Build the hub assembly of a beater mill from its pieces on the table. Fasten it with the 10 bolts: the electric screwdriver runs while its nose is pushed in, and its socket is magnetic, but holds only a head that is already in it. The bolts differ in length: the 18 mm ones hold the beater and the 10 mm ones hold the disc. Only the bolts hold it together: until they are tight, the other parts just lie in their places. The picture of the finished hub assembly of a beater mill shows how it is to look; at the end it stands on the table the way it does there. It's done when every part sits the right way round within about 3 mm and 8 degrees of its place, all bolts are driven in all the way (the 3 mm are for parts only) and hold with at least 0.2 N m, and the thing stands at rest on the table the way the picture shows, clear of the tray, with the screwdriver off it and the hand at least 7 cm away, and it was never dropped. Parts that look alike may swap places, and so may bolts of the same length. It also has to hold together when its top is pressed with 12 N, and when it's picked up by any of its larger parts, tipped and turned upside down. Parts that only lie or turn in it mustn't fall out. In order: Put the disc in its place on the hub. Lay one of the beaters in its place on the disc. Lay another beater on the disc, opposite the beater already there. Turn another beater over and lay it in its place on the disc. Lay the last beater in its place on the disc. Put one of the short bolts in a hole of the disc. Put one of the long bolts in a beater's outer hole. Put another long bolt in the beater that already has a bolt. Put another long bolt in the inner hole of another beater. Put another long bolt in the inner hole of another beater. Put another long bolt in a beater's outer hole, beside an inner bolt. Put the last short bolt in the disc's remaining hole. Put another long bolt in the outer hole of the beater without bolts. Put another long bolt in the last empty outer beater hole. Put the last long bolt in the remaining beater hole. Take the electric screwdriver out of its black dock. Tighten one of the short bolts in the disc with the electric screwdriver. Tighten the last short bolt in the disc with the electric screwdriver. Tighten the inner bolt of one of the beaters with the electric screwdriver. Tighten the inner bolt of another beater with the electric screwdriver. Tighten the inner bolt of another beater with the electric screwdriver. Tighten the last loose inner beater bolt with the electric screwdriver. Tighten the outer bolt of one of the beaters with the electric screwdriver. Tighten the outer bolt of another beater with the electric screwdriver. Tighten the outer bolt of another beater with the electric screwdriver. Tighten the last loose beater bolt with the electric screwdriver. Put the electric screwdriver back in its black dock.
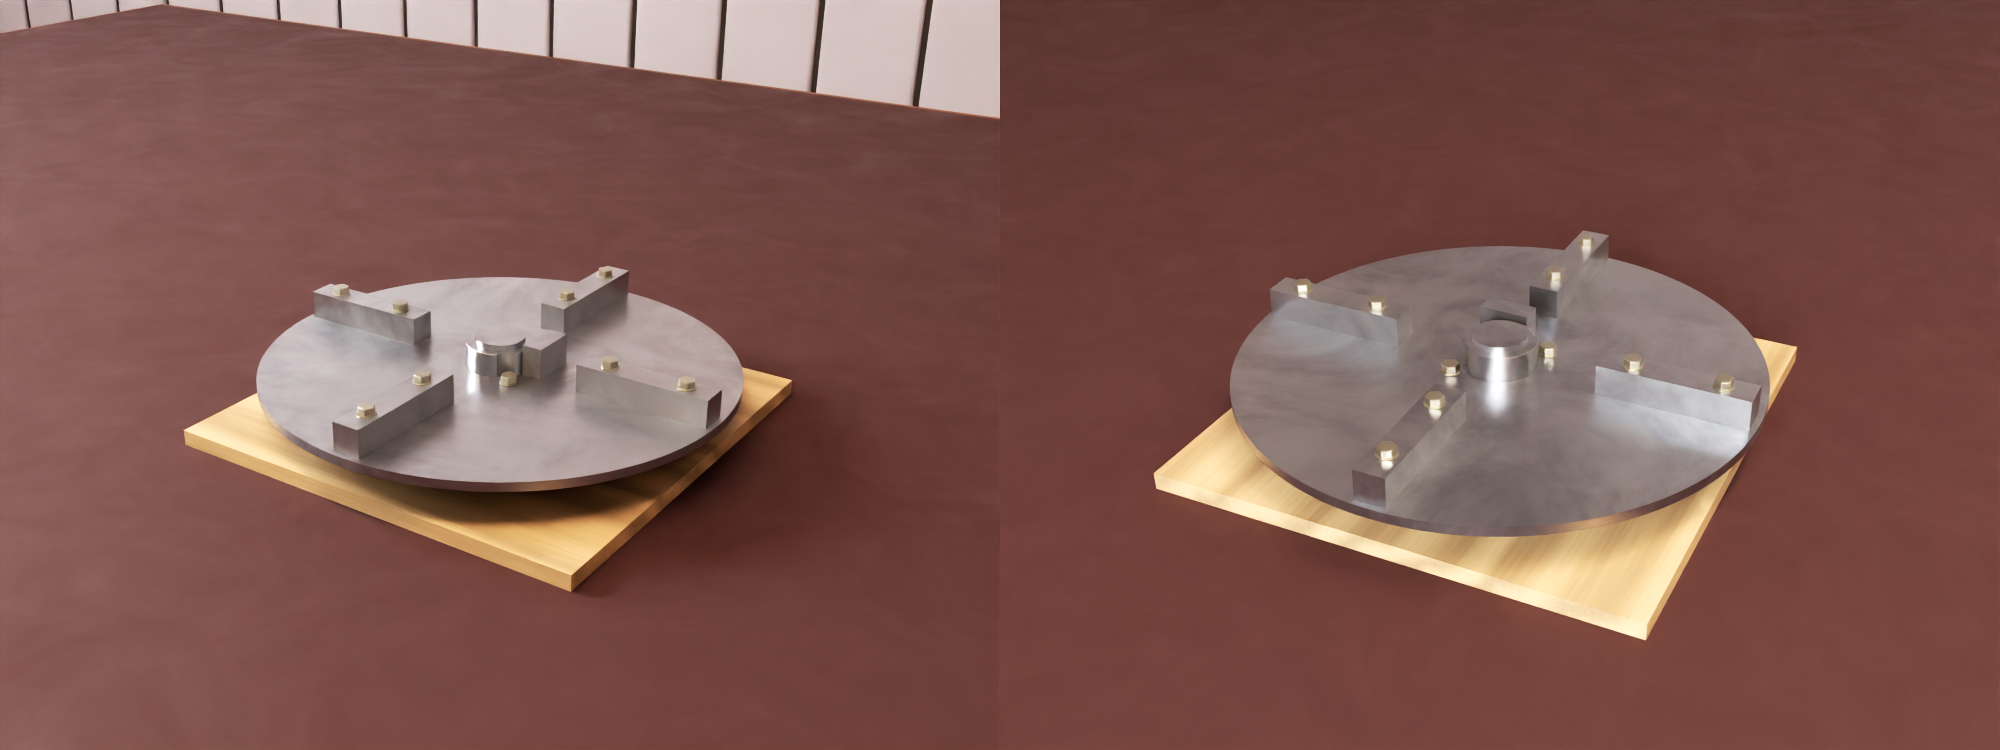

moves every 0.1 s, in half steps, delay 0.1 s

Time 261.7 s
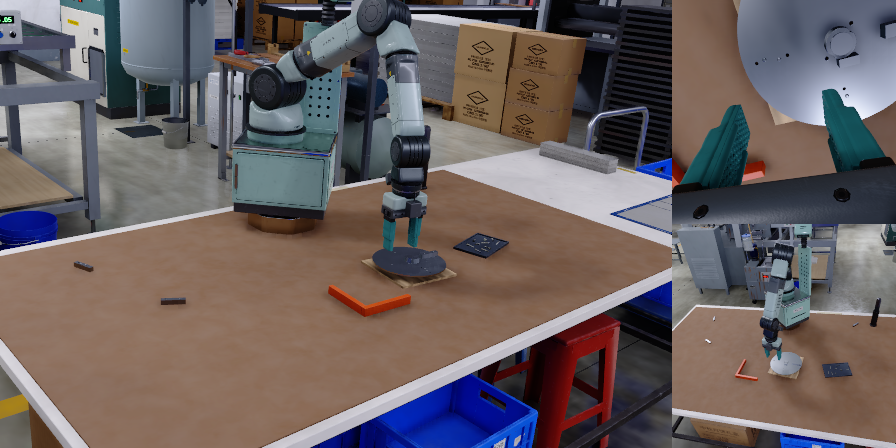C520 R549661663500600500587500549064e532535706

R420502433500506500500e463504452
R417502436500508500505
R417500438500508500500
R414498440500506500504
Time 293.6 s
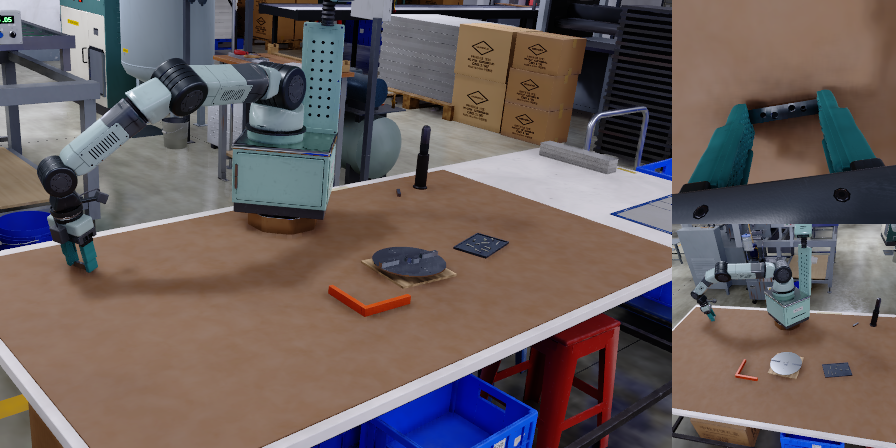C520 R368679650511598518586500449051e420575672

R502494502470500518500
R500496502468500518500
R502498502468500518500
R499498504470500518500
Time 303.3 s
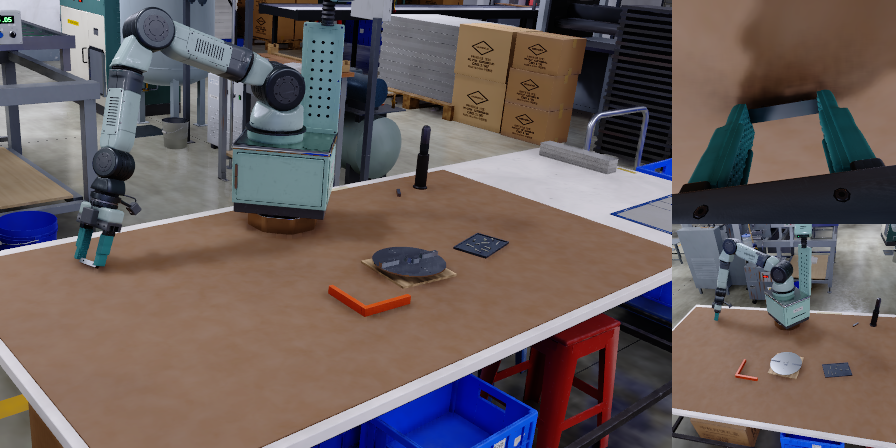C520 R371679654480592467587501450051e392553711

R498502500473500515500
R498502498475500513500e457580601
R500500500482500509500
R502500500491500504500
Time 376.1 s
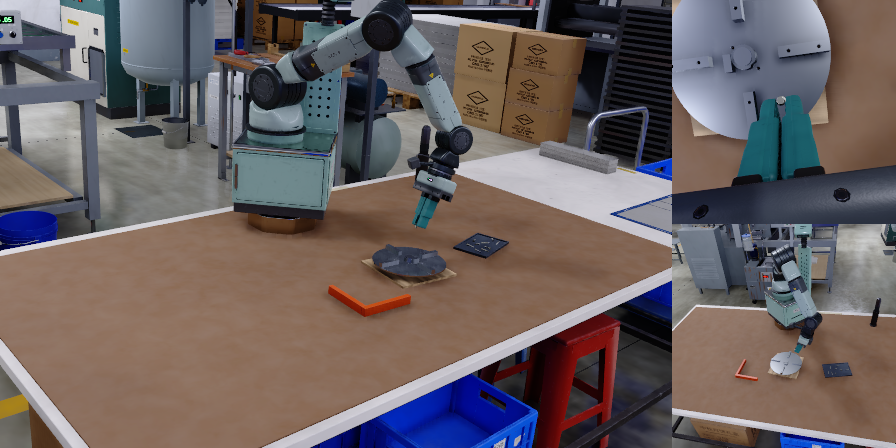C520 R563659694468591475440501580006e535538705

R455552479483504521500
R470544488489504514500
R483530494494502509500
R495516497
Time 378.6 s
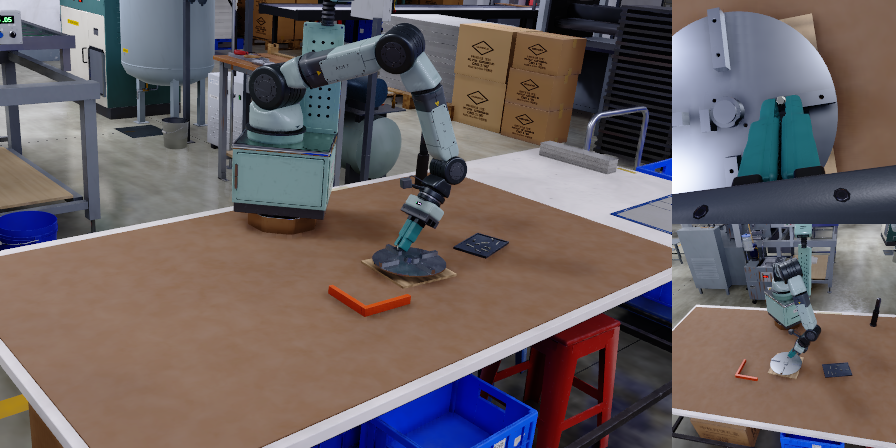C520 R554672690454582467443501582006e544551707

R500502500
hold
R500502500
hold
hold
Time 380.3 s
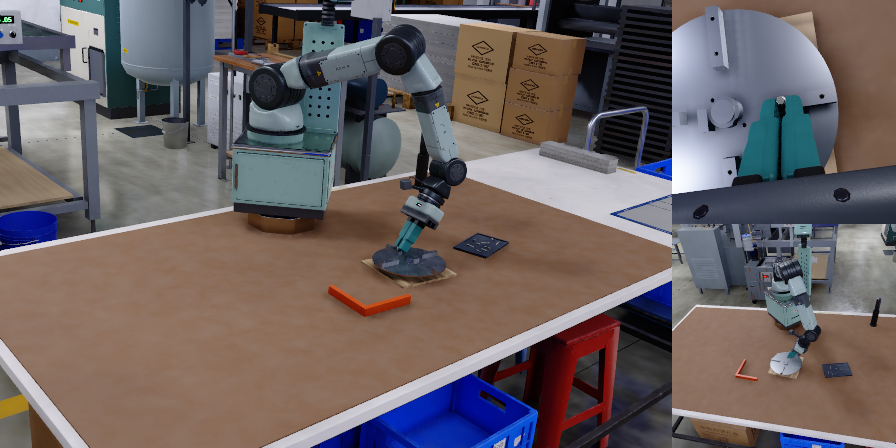C520 R554673690454582467443501582006e544552707

hold
hold
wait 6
R500498498
R498494498
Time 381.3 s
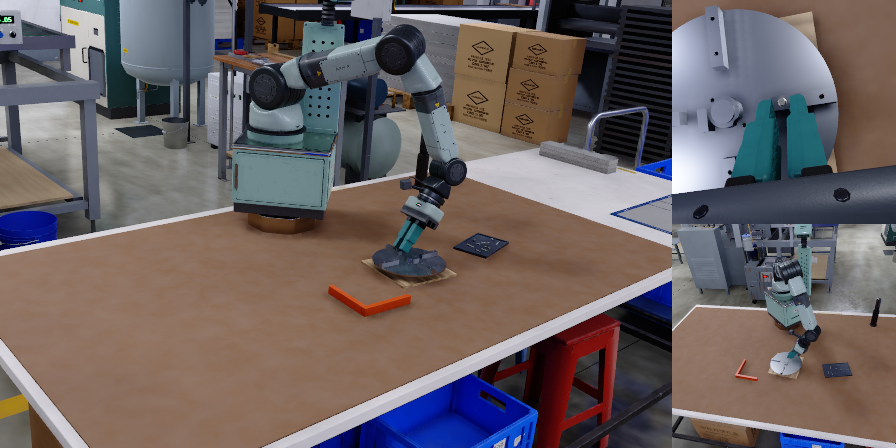C520 R554673690454582467443501582012e544552707

R495490497
R493486496502502500500
R491486494
R489490492
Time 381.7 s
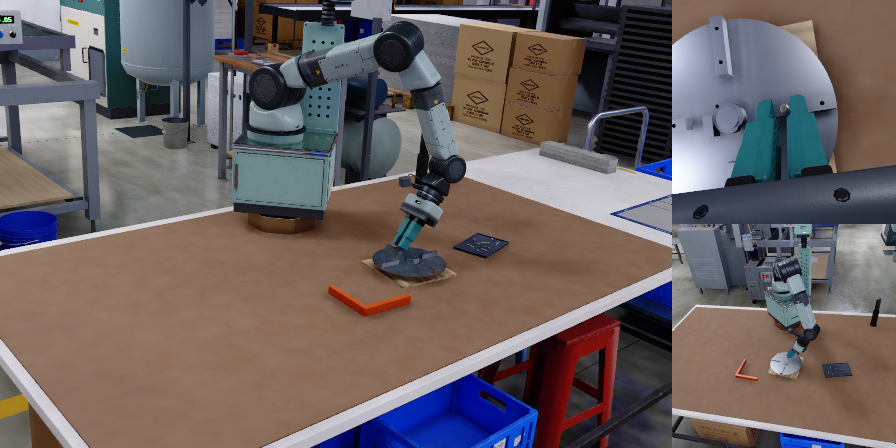C520 R553670689453582468444500583012e543550707

R487494491502500498500
R489498492503500496500
R491502494503500496500
R495504497
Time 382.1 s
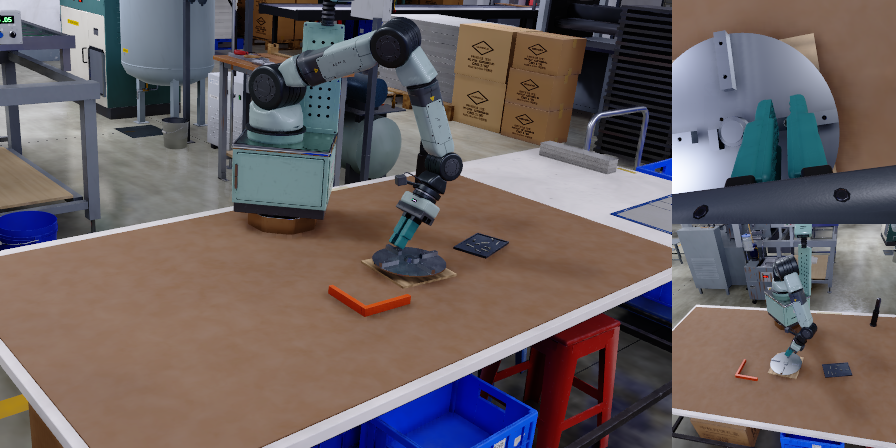C520 R551669687455583469444500583012e540548705

hold
R500502500
R500504500
hold
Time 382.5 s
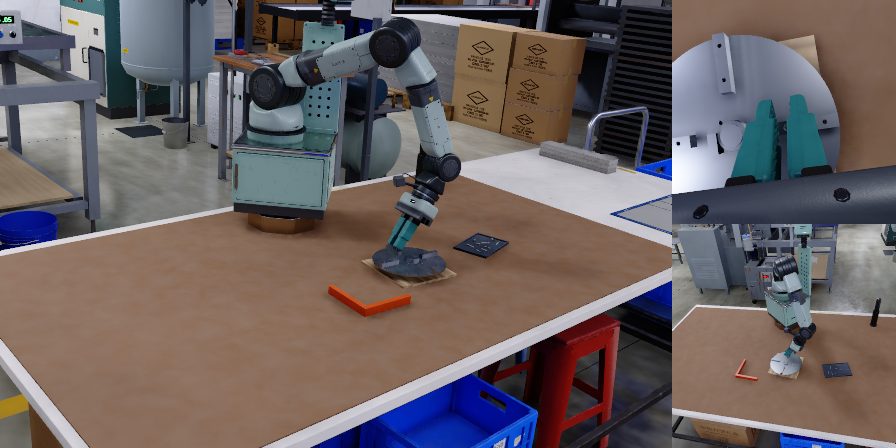C520 R550670687455584469444500583012e540548704

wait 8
R500502500
hold
hold
hold
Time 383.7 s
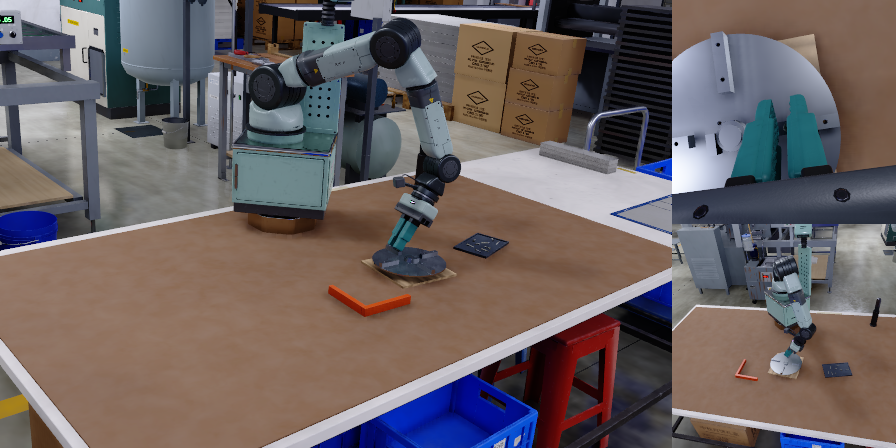C520 R550671687455584469444500583012e540548704

hold
hold
hold
hold
R500500500500500500488
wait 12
R500498500
R500494500
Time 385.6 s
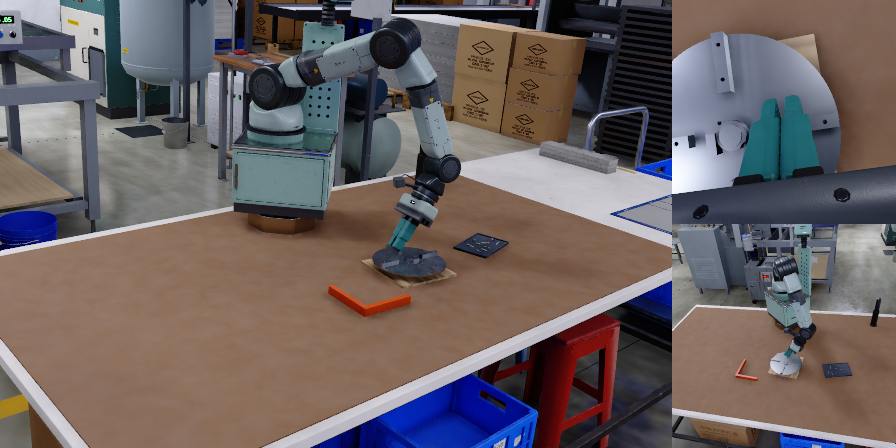C520 R550671687455584469444500583005e540548704

R500490500
R500486500
R503482496500498500500
R504480489500492500500
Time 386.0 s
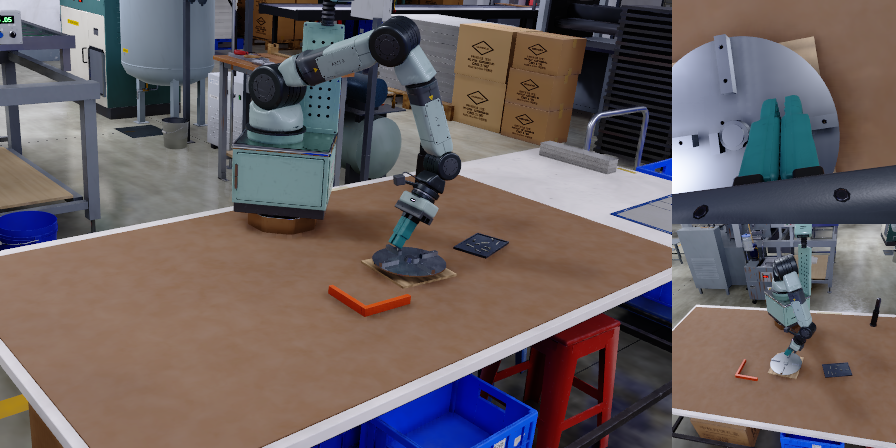C520 R550669687455584469444500583005e539547704

R509480477500486500500
R515484464500478500500
R519492455500472500500
R520500451498468500500
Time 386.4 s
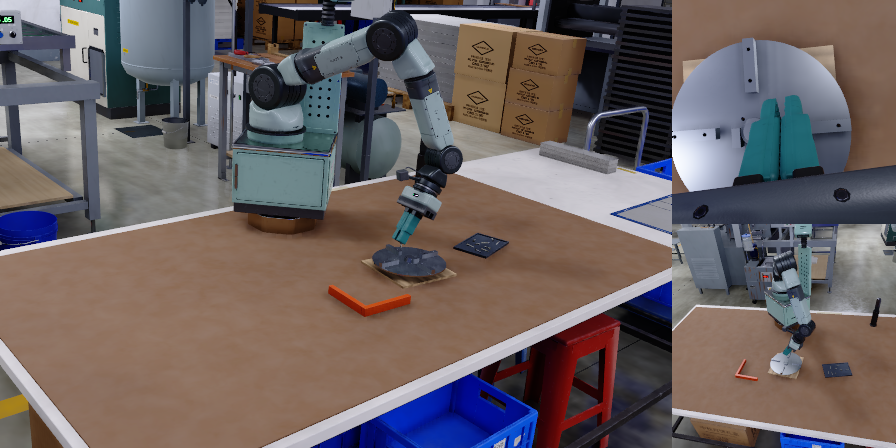C520 R552665682458584465436500576005e538544704

R519510455498470500500
R515516464500476500500
R509520477500484500500
R504518491
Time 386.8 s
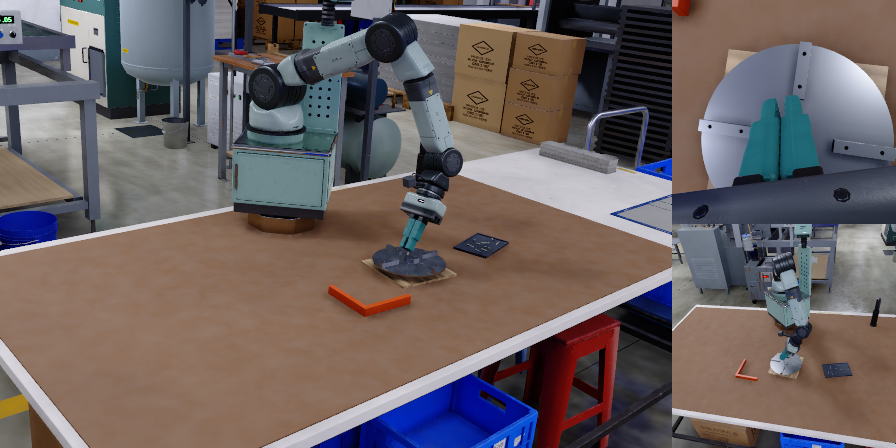C520 R556666673466584457421500561005e537545703

R502512498
R500506500
hold
hold
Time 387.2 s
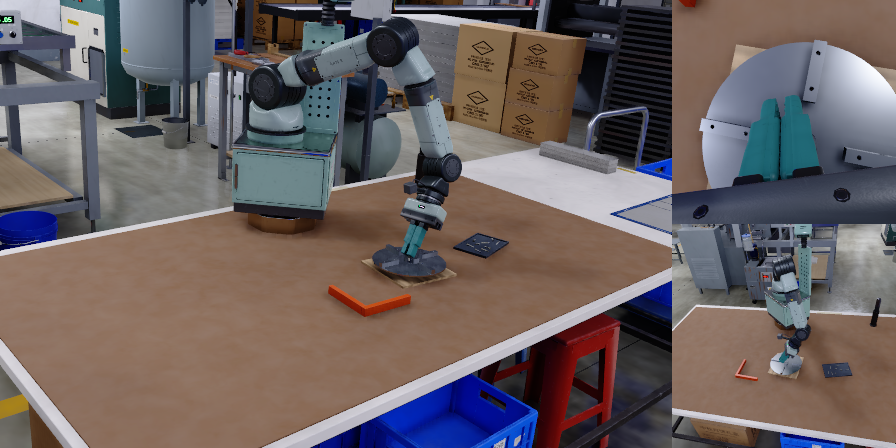C520 R557669672468584456419500559005e538547702

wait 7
R500502500
R500504500
R500504500
R500504500
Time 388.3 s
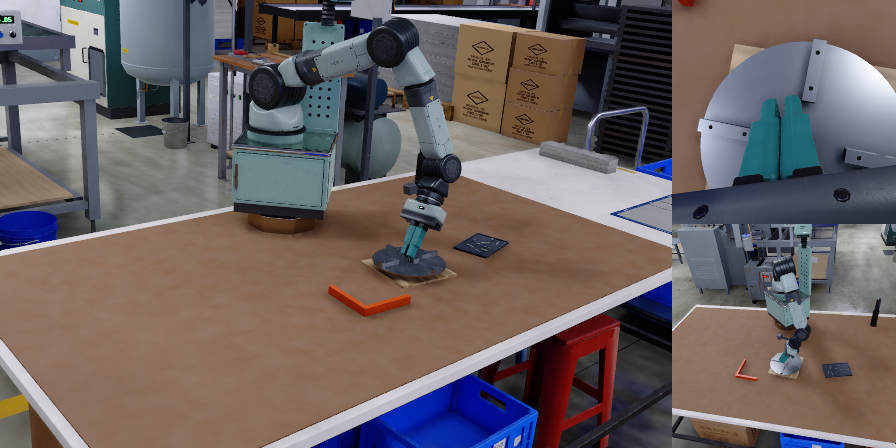C520 R557670672468584456419500559005e539548702

R500504500
hold
R500502500
hold
R500502500
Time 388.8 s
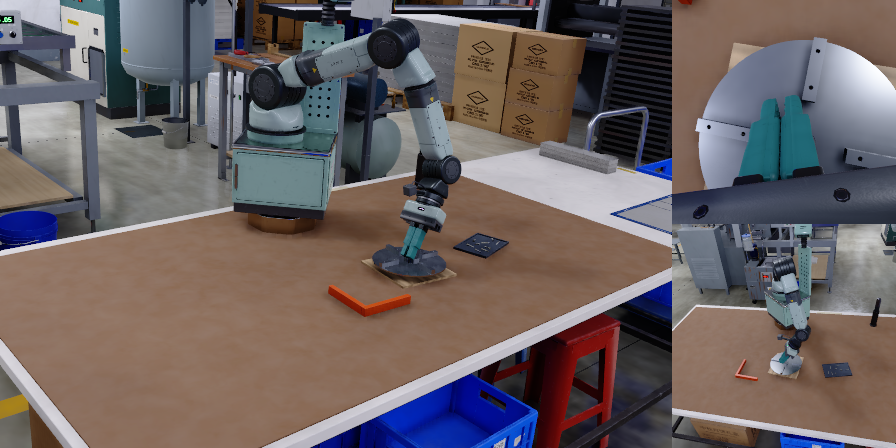C520 R557670672468584456419500559005e539548702

R500502500
R500502502
R500502502
hold
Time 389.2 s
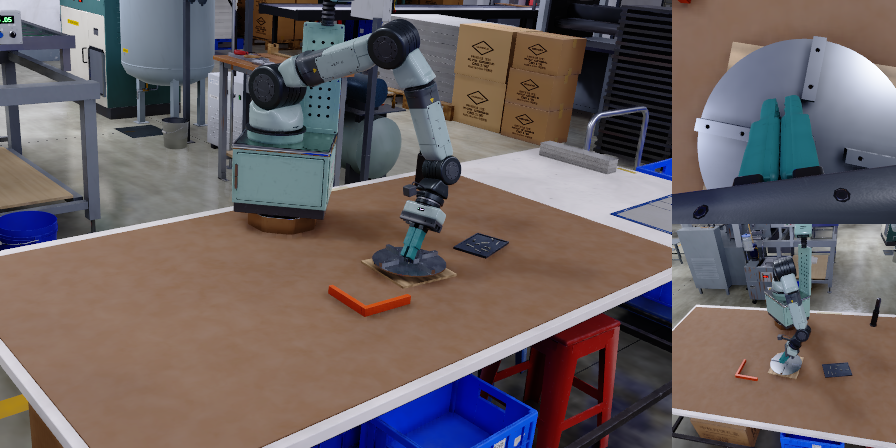C520 R557671672468584456419500559005e539549702

R500502500
hold
R500504500
hold
R500502500
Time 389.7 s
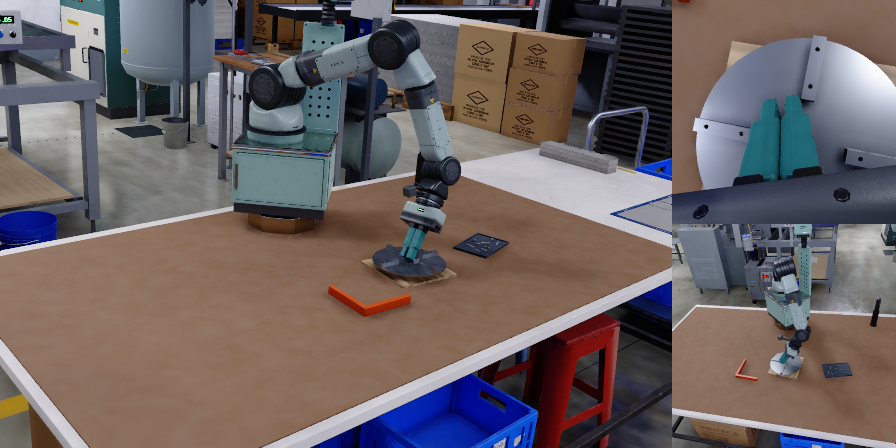C520 R557671672468584456419500559005e539549702

R500502500
hold
hold
hold
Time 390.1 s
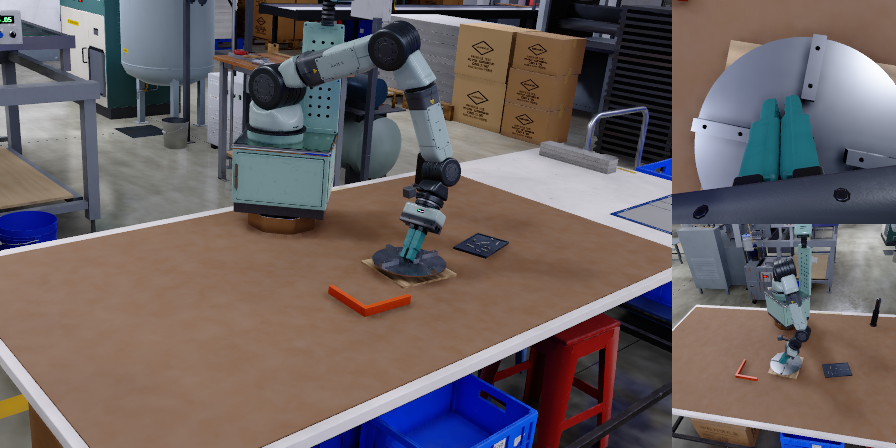C520 R557672672468584456419500559005e540549702

hold
hold
R500500500500500500514
R500500500500500500504
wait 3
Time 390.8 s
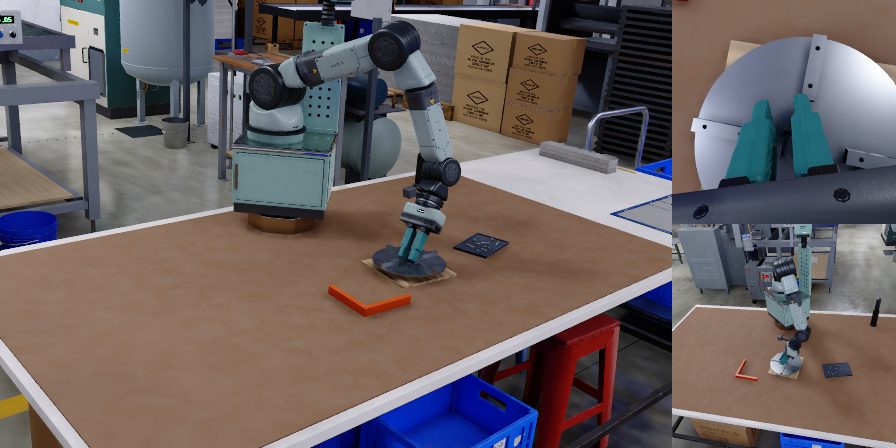C520 R557672672468584456419500559010e540549702

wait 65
R500498500
R500492500
R502484502500500498500
R505472505503500496500
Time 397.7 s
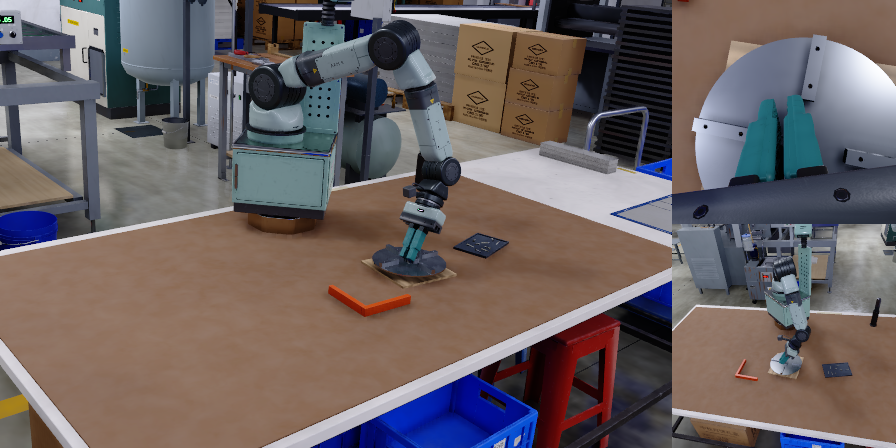C520 R557671672468584456419500559008e539549702

R514464511507498495500
R528458522512496492500
R540458535519496487500
R552466545524494484500
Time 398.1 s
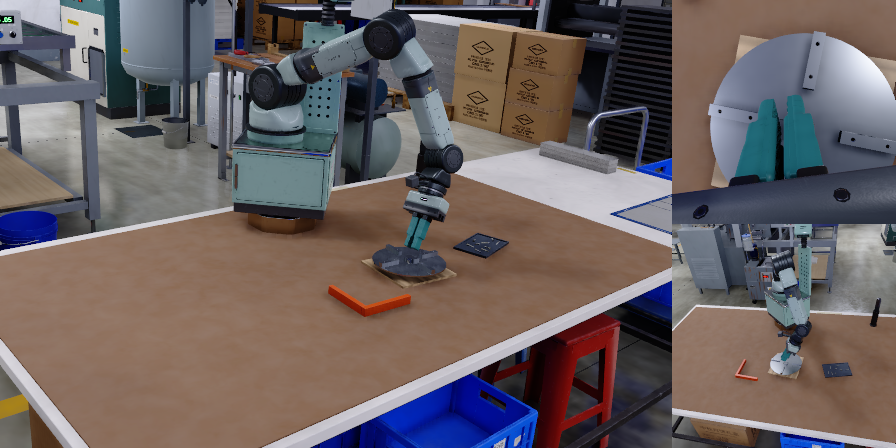C520 R560664675472587459418501558008e535542703

R559478551528492481500
R562488555531492480500
R562494557531492480503
R559498559530492482500
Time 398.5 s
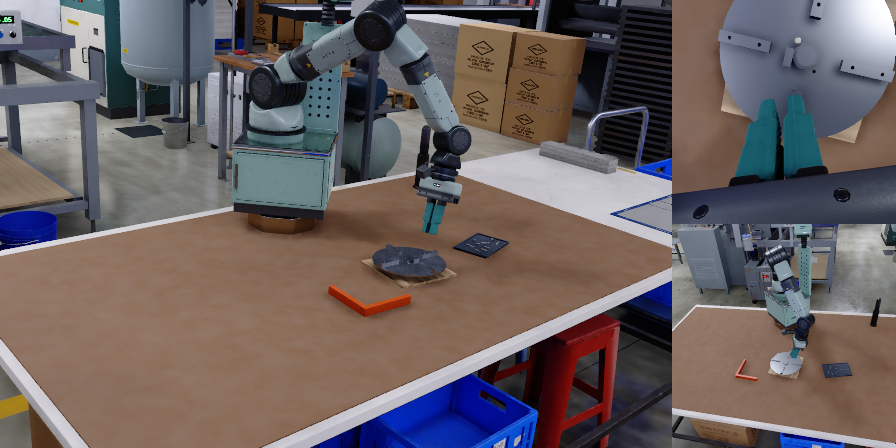C520 R572658685486596477415501553008e530538699

R559496561532494482500
R559496563532492482500
R557496562532492482500
R554496564532492482500
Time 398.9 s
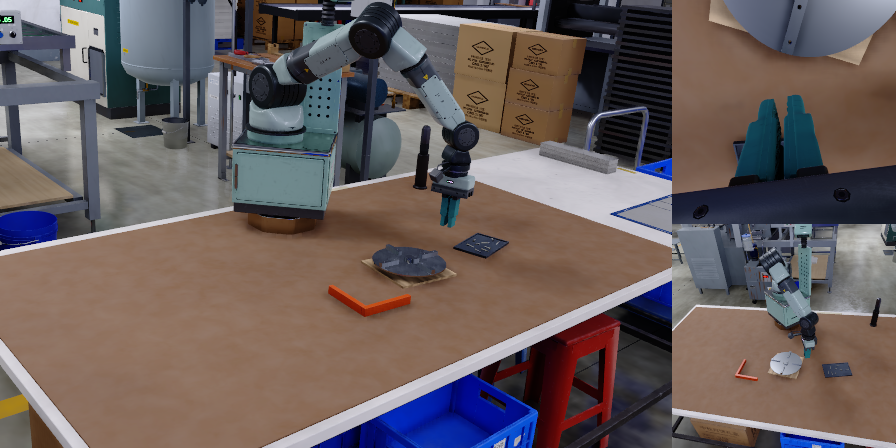C520 R585657699500600499413500548011e527541693

R556498568532494482500
R551502570532494484500e497556463
R550510567534492484500
R546522566532492484500
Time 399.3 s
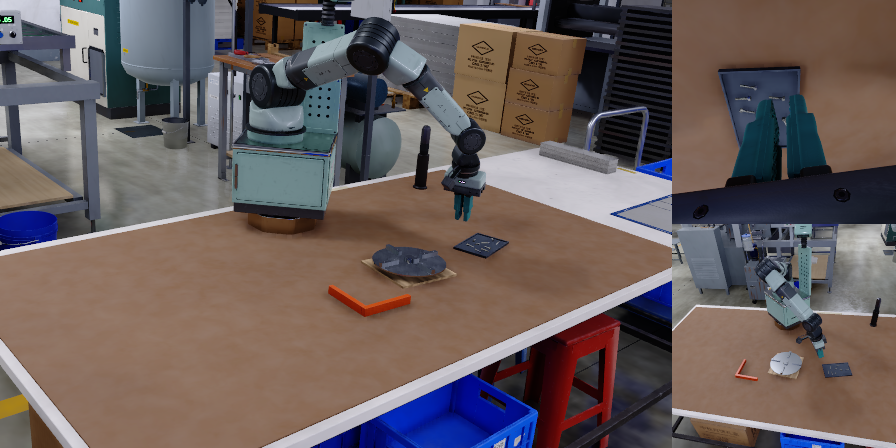C520 R596657713511597522410500544011e526551686

R542534564529492486500
R539548561527494487500
R534556554525496489500
R526554542520496492500
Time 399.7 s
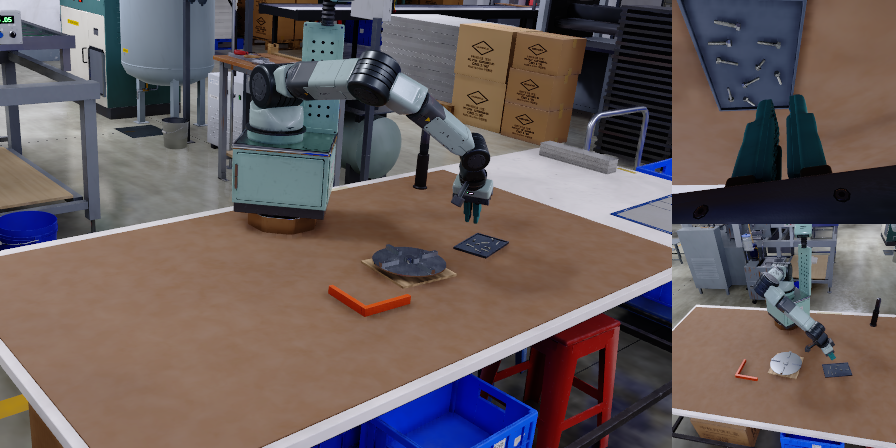C520 R606664727519588544408500539011e528569681

R517542528513496495500
R507530514507498497500
R503516505
R502506502
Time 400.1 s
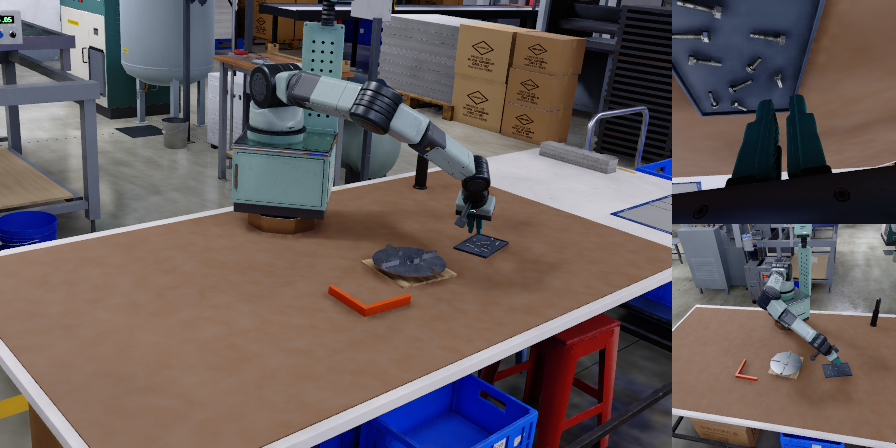C520 R610673733521582554407500536011e531583681

hold
hold
hold
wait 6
R500504500
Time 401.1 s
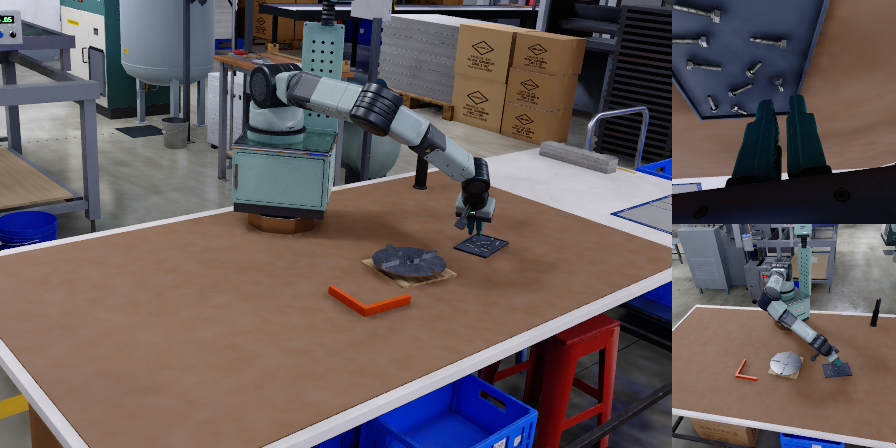C520 R610674734521582553407500537011e531583681

R500508500
R500510500
R500510498
R500512498
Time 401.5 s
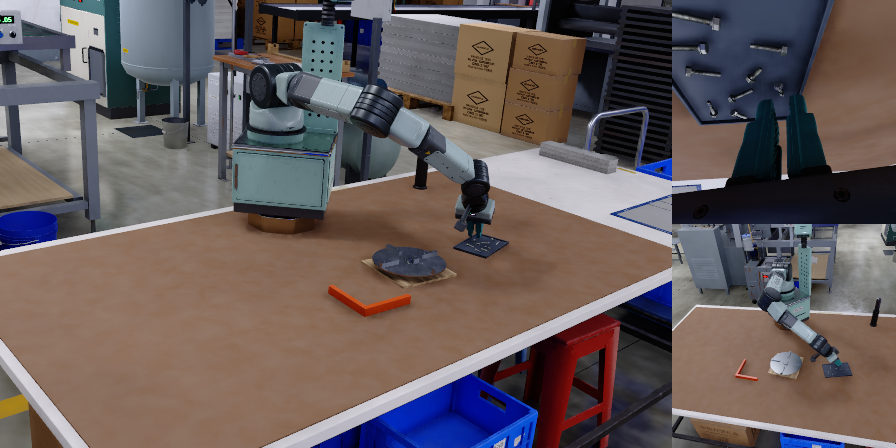C520 R610675734521582554407500537011e531584681

R500510498
R500508500
R500506500
R500506500
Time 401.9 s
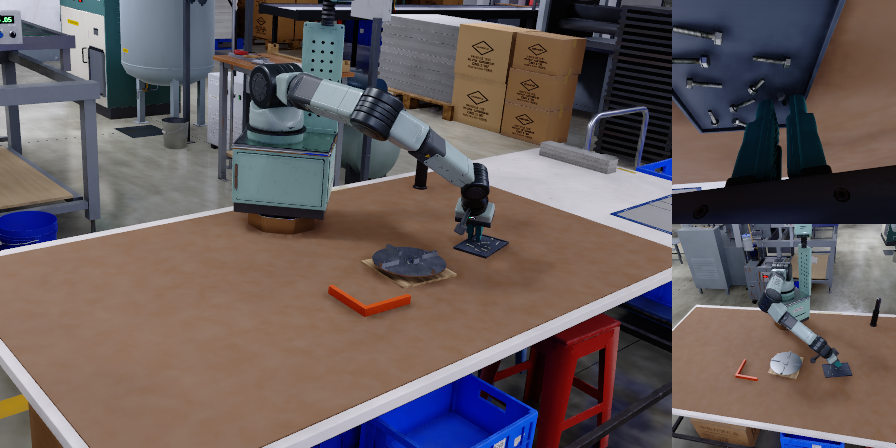C520 R610677734521582554407500537011e531586681

R500506500
hold
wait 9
R500500500500500500488
hold
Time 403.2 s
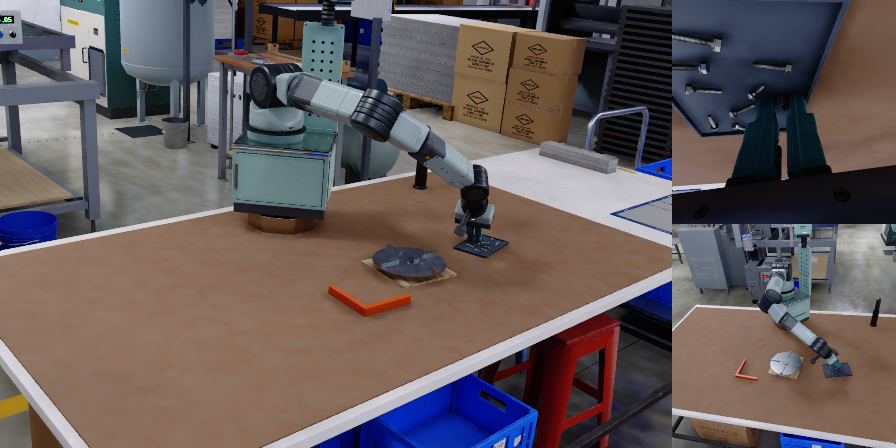C520 R610678734521582553407500537011e531587681

hold
hold
hold
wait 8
R500496500
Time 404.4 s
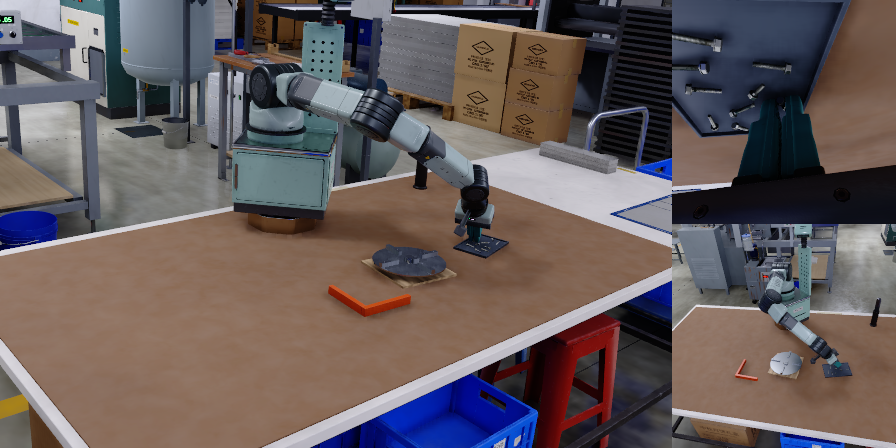C520 R610678734521582553407500537006e531587681

R500492500
R499480494498502502500
R495466487493504503500
R489452471487506505500
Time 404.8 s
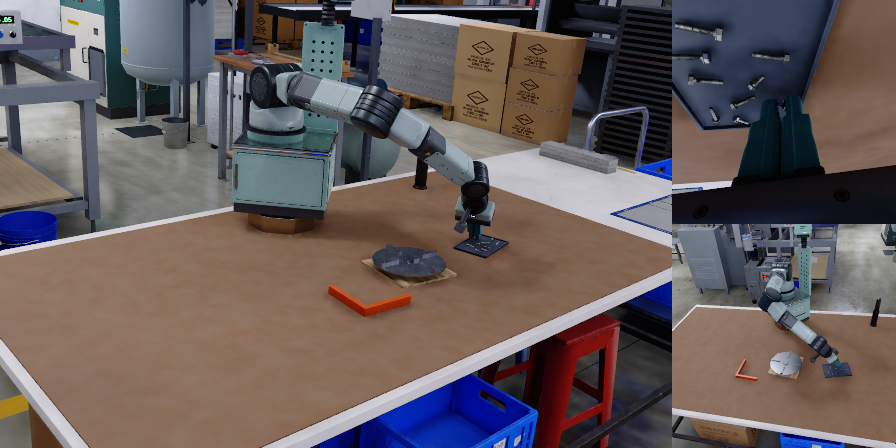C520 R610675733521583552407500538006e531585681

R486442458480508508500
R482436449475510511500
R477438444473512515500
R475448442470514516500
